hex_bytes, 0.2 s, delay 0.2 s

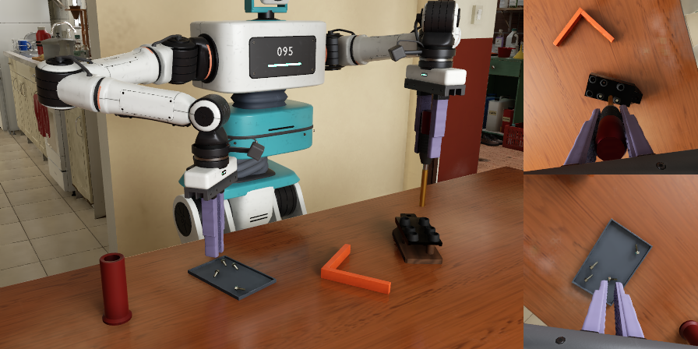R -91 421 920, 0 100 0, -35 0 -94, 12. L 338 261 1047, 0 100 0, -34 0 94, 32. Base. Camera 480, 0 29 96, 100 0 0

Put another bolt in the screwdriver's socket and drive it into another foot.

7FA8167FA7FF7FE49EE7A800800800800800800D3F800800800
